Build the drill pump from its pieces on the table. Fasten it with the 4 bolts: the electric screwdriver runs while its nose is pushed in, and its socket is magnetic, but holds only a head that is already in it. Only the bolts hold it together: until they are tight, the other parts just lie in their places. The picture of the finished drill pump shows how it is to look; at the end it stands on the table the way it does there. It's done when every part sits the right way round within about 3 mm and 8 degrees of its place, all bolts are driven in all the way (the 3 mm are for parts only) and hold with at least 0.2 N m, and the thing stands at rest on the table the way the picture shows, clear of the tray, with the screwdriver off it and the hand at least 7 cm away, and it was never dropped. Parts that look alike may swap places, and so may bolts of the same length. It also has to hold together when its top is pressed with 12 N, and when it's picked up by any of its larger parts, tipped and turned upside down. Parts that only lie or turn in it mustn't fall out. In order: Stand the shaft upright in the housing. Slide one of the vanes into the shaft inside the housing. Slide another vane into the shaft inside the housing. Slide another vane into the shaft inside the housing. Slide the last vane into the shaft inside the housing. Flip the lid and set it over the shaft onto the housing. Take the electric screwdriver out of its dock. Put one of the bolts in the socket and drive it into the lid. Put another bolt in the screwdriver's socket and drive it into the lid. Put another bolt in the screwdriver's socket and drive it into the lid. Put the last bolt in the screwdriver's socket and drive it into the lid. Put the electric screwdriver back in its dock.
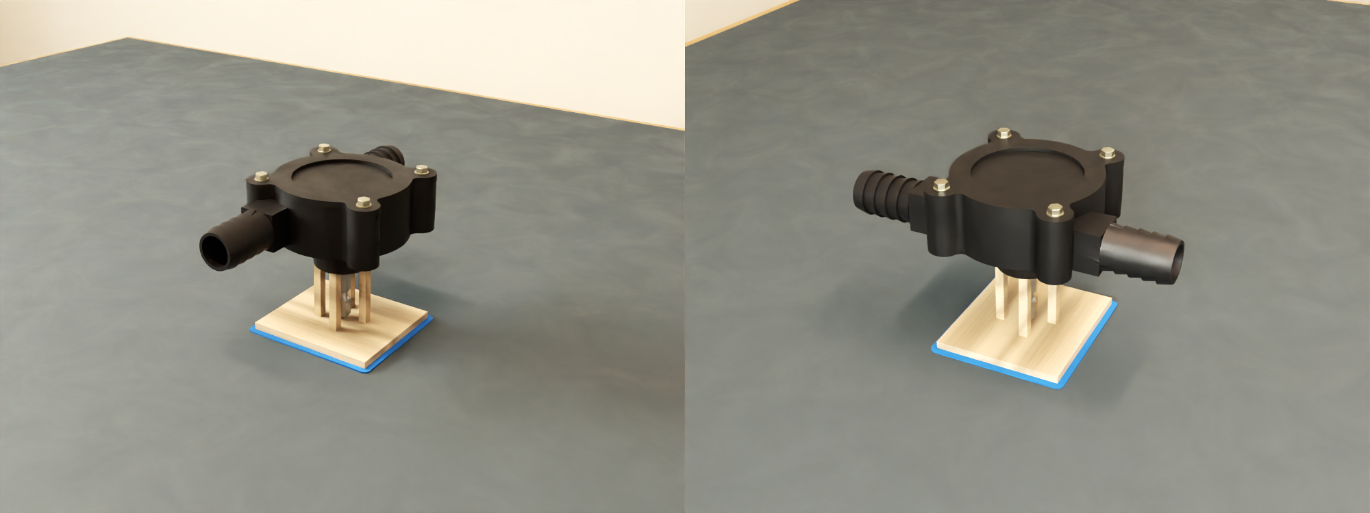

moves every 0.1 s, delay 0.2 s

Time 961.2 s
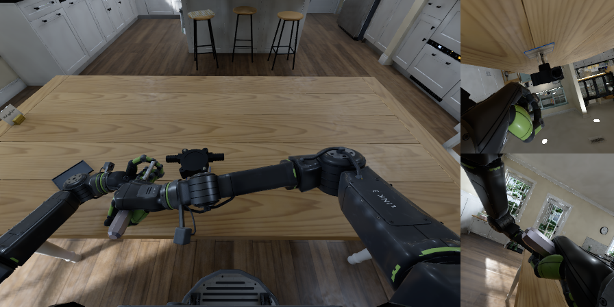C550 R435609290435573479424436512000t535565602i520540566m505539566r491534562l478532559e559584309 L447606333569437535429432517000t519459605i519446606m507455562r490457556l478458551e383600246 E500550

hold
Rt499503499i501505490
Rm500505489
hold
hold
Rt499503498
hold
hold
hold
Rm499505489
hold
hold
hold
hold
hold
Rl501508491
hold
Rm500505489
hold
hold
hold
Li505518481
Lt498487494
hold
Rl500508492
hold
Rm501505489
hold
hold
hold
hold
hold
Rm500505489
hold
hold
hold
Rm499505489
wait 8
Rm500505488
Rr499511493
hold
hold
hold
hold
hold
hold
hold
Rt498502498m501505489
hold
hold
hold
hold
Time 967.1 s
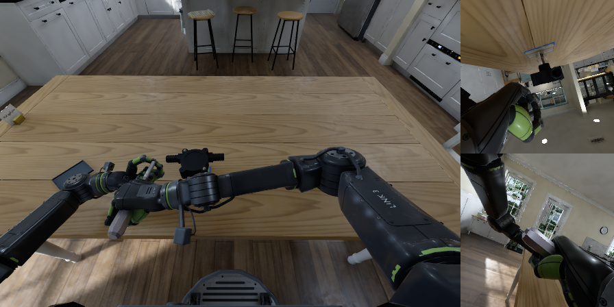C550 R435609290435573479424436512000t535565602i520540566m505539566r491533562l478532559e559584309 L447606333569437535429432517000t519459605i519446606m507455562r490457556l478458551e383600246 E500550

Rm500505489r499510492
Rt499503499
hold
hold
hold
Rm499505489l500508492
hold
Rt500503498
hold
Rr499511493
hold
hold
hold
hold
Rm500505488
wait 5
Rt499503497
hold
Rm501505489r498511493
hold
Rt499503499
hold
hold
Lt498488495i504517484
Rm500505489 Lt499495498i502509493
Lt500501500i500499500
Rl500508491 Lt500503500i499497500
Lt500505500i499495500
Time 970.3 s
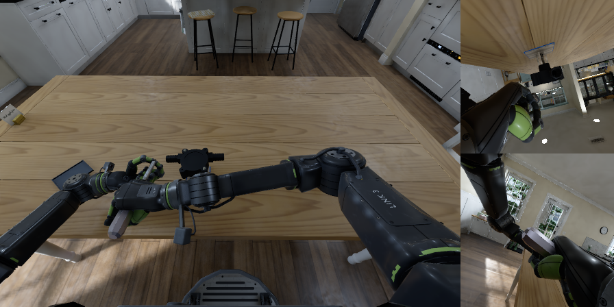C550 R435609290435573479424436512000t535565602i520540566m506539567r490534562l478532559e559585309 L447606333569437535429432517000t518459605i519446606m507455562r490457556l478458551e383600246 E500550

Lt500504500
hold
Rm499505489r499510492 Lt500502500m500501503r500501502l500501502
Rt499503498 Lt500502501i500499501m500501506r500501503
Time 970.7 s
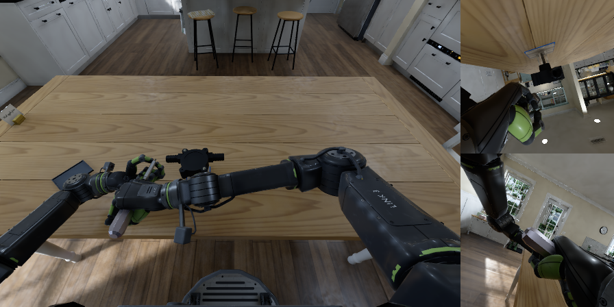C550 R435609291435573479424436512000t535565602i520540566m506539566r490534562l478532559e559584309 L447606332569437535429432518001t519464605i518441606m507455562r490457556l478458551e383600246 E500550

Lt499502501m500500507r500500505l501502505
Lt499502501i499499501m500500506r500500505l500501504
Lm500500506r500501503l500500503
Lt499500500m500500502r500500502l500500503
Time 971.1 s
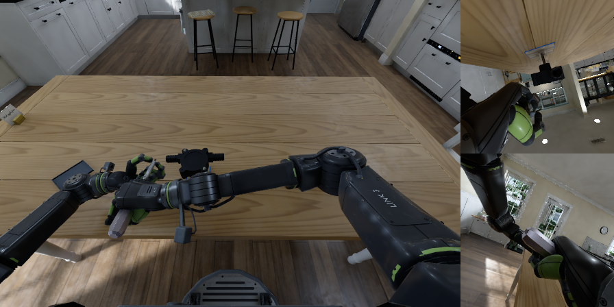C550 R435609290435573479424436512000t535565602i520540566m505539566r490533562l478532559e559584309 L447606332569437535429432518003t518466606i518440607m507456569r490458560l479460555e383600246 E500550

L498502503m500500502r500500502l500500502e505505503
Rm500505489 L495507509501500501500t500499500i500501500m500500502r500501504l501501503e511511507
R501496493500500499500 L493508509503502505500t500498499i500502499m500500501r500501503l501501501e511511510
R501493485498500499500 L494505505507504509500t501496498i501504498m500500498r500501499l501500498e507506510
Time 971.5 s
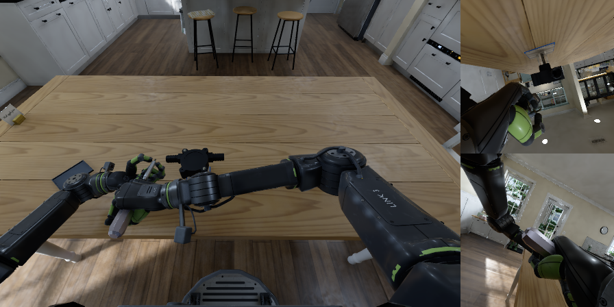C550 R435609290435573479424436512000t535565602i520540566m505539566r490533562l478532559e559584309 L446607334569437535429432517003t517466606i518439608m507456573r490458563l478460558e385602247 E500550

R508483485494501499500r500511493 L493502501510505511500t501500500i500500501m500500501r500500501l500501500
R519472493490503499500 L492501499510505513500t500501501i500499501l500500501
R528466507487504498500 L491500497510505514500
R531464518485504498500m501505489r499511493 L491499496511506513500
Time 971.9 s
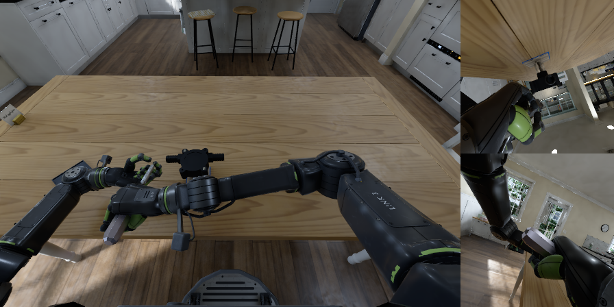C550 R437604286436572475423438518000t535565602i520540566m505539566r491534562l478532559e563585308 L443610335579444524440421513000t518464605i518441608m507457573r490460565l479461558e386602251 E500550

R530464526485505499500 L490499494511506513500
R528466530485506499500 L490499493511506513500
R525469530485507500500 L489499492511506513500
R522470529485507501500 L489499490511506513500
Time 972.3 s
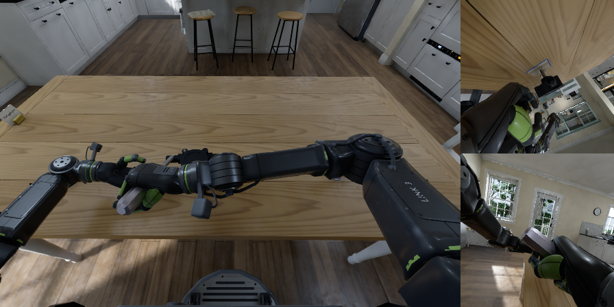C550 R449590294434566464425446537000t535565602i520540566m506539566r491534562l478532559e576568311 L438611333591459509458409504002t518465607i518440608m507457575r490459566l479461560e382597253 E500550

R519474528485507502500r498511493 L488498490511506513500
R516479527485507503500m500505489l501508492 L488499491511506513500
R514484528485506504500i500505491 L487498493511506513500
R512485529485506505500 L486497493511506513500
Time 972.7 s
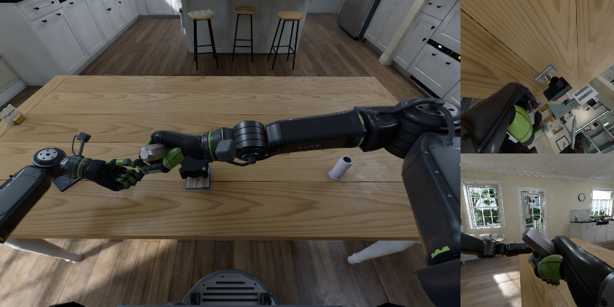C550 R458578307429555456431455557000t535565602i520540566m506539566r491534562l478532559e584548310 L433612329597477495476403491002t518465607i518440608m507457575r490459566l479461560e378591252 E500550

R510487530485505505500 L484497493511506513500
R508490531485504505500 L484498493511506513500
R505491531484504505500l500508492 L484499493511506513500
R504492530484504505500m499505489 L484500493511506513500
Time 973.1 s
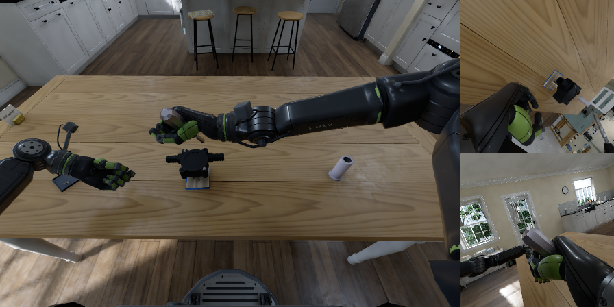C550 R462572320421538451439466572000t534565602i520540566m506539566r490534562l478532559e582536309 L426612326599498484494403476002t518465607i518440608m507457575r490459566l479461560e375584250 E500550

R505494531484504505500i501505490 L482500493511506513500
R505496532484504506500 L480501493512506513500
R505499530485503506500 L480502493512506512500
R505502526486502505500 L481501494511506512500
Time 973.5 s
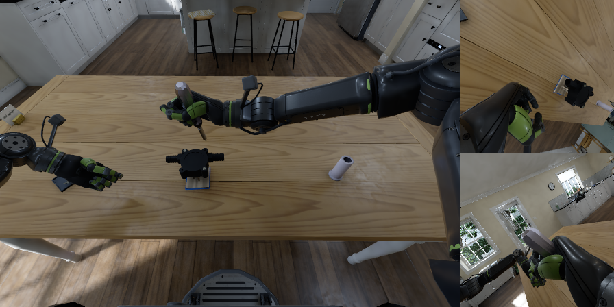C550 R464569334416518449446480582000t534565602i520540566m505539566r490534562l478533559e578535311 L418614323595521476510409460002t518465607i518440608m507457575r490459566l479461560e371577246 E500550

R503506519489502504500 L479501495511506513500
R501510510492502503500e492510504 L477502496512506513500
R501513503m500505489 L476503497512506512500
R501513501 L475504498512505512500
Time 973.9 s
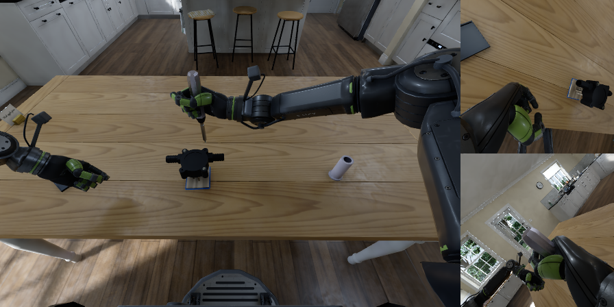C550 R465570344414502449449493586000t534565602i520540566m505539566r490534562l478533559e574540312 L408616321586542473522420444002t518465607i518440608m507457575r490459566l479461560e368569242 E500550

R501509500 L474505499512505513500e495463496
L474507500512505512500e497453502
R501499498500500499500m501505489 L471508503512505512500
Rt499502499 L468508505512505513500
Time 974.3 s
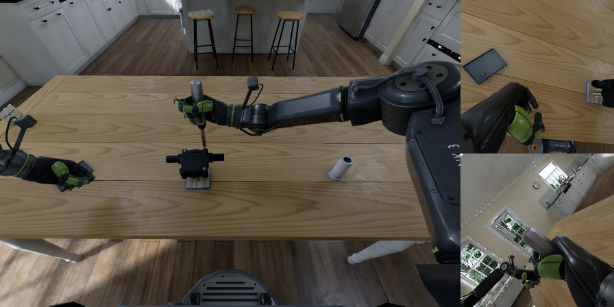C550 R465575345414500450450494586000t534565602i520540566m505539566r490534562l478533559e573543313 L397619321575562475529436429002t518465607i518440608m507457575r490459566l479461560e367553240 E500550

L469510506512505513500
L469509508513504513500
L469509510513504512500
L468509512513504512500
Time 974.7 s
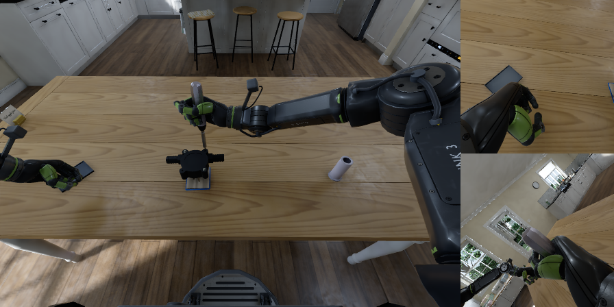C550 R464576345414500450450495586000t534565602i520540566m506539566r490534562l478533559e573543313 L382625324560578483533456416002t518465607i518440608m507457575r490459566l479461560e367548241 E500550

L468511513513504512500
Rr499510492 L468511513513503513500
Rm500505489 L469511513512503512500
L470511513511503511500
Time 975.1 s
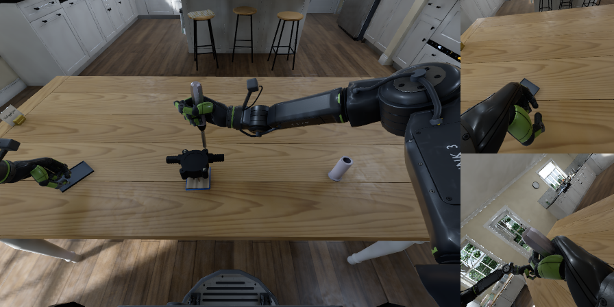C550 R464576345414500450450495586000t534565602i520540566m506539566r490534562l478533559e573543313 L367631330544590496533479408002t518465607i518440608m507457575r490459566l479461560e367556240 E500550

L476510509509502508500
L482507504506501506500
L490503501
Rr499511493
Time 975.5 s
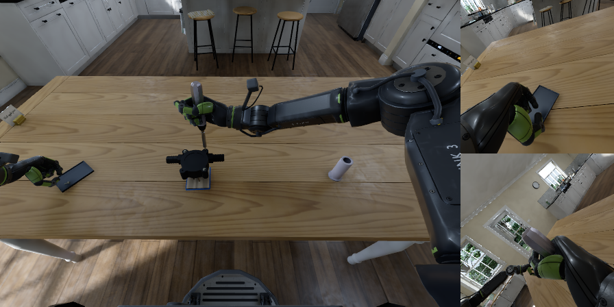C550 R465576345414500450450495586000t534565602i520540566m506539566r491534562l478533559e574543313 L355636336531595508531498405002t518465607i518440608m507457575r490459566l479461560e368567240 E500550

Rm499505489 L501499499501500501500
hold
Rt500503498
hold
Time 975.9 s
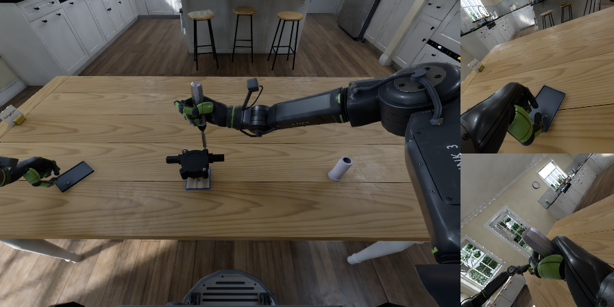C550 R465576345414500450450495586000t534565602i520540566m505539566r491534562l478533559e573543313 L353637336529595510531500405002t518465607i518440608m507457575r490459566l479461560e368568240 E500550

hold
hold
Rm500505489
hold
hold
hold
Ri501504489
hold
Rm501505489
Rl500508492
hold
Rt499502498
hold
hold
Rm500505489
hold
Ri501505490
Rt499502499
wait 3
Rm499505489
hold
Rt499503500i500505490
hold
hold
Rt499503498
Rm500505489
Rt499503497
hold
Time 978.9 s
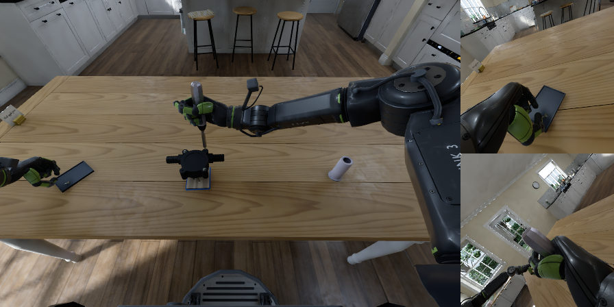C550 R465576345414500450450495586000t535565603i520540566m505539566r491534562l478533559e573543313 L353637336529595510531500405002t518465607i518440608m507457575r490459566l479461560e368568240 E500550

hold
hold
Ri501505490
hold
Rm501505489
Rl500508491
Rt499503498
hold
hold
hold
hold
Rm500505489
hold
Rl500508492
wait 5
Rm499505489
hold
hold
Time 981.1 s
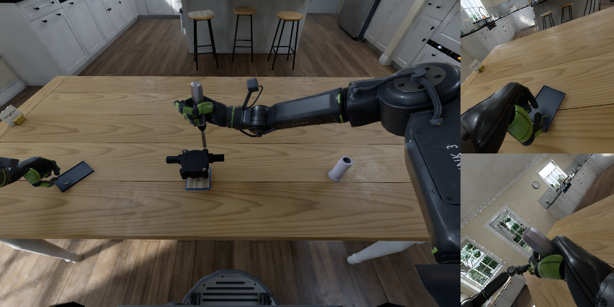C550 R465576345414500450450495586000t534565602i520540566m505539566r491534562l478532559e573543313 L353637336529595510531500405002t518465607i518440608m507457575r490459566l479461560e368568240 E500550

R501499499r498511494
R500501498
R500503497501500499500l501508492
R500503498m500505489
R501502499
R501501499501500500500r499511493
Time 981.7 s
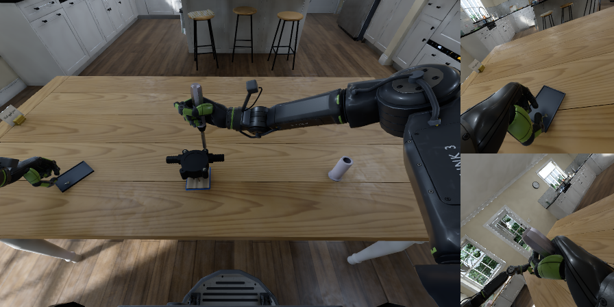C550 R464578345414501450450495586000t534565602i520540566m505539566r490534562l478532559e573544313 L353637336529595510531500405002t518465607i518440608m507457575r490459566l479461560e368568240 E500550

hold
R501499499
R501500499m501505489
hold
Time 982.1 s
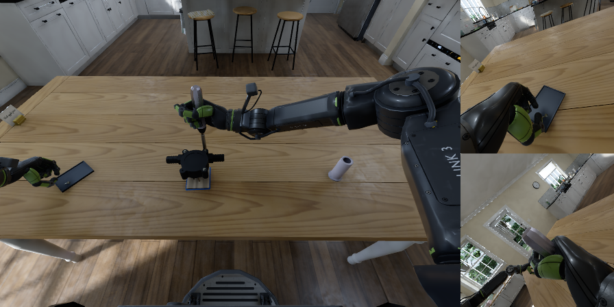C550 R464579345414500450450494586000t534565602i520540566m505539566r490534562l478533559e573545313 L353637336529595510531500405002t518465607i518440608m507457575r490459566l479461560e368568240 E500550

R501500498
R500500498
hold
R501499497l500508492
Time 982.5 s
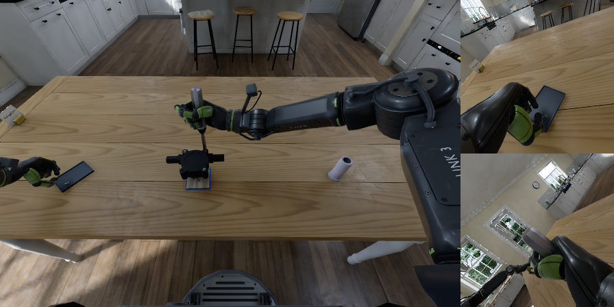C550 R464579345414501450450494586000t534565602i520540566m506539566r490534562l478533559e573545313 L353637336529595510531500405002t518465607i518440608m507457575r490459566l479461560e368568240 E500550

R502499497m500505489
R503500499
R503500501r499510492
R501499502
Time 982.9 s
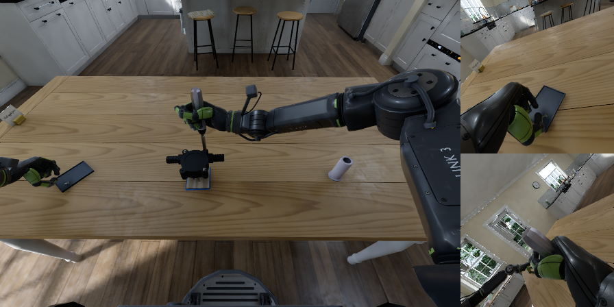C550 R464580344414501450450494586000t534565602i520540566m506539566r490534562l478533559e573546313 L353637336529595510531500405002t518465607i518440608m507457575r490459566l479461560e368568240 E500550

R500499501
R499500499
R499500497
R501499496
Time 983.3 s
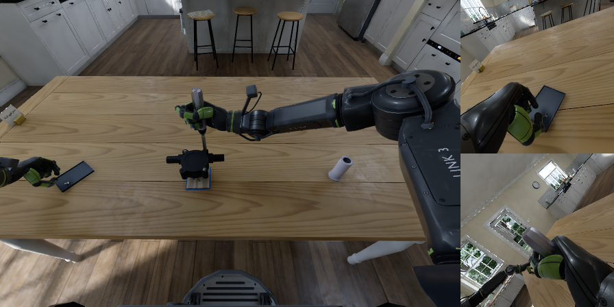C550 R464580345413500450450495586000t534565602i520540566m506539566r491534562l478532559e573546314 L353637336529595510531500405002t518465607i518440608m507457575r490459566l479461560e368568240 E500550

R503499497r499511493
R504499499m499505489
R503499500t500502498
R501499501
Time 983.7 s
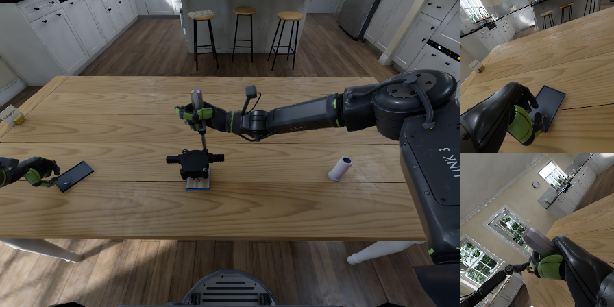C550 R464580344414501450450494586000t534565602i520540566m506539566r491534562l478533559e573546313 L353637336529595510531500405002t518465607i518440608m507457575r490459566l479461560e368568240 E500550

R500499501
hold
R501499499
Rm500505489
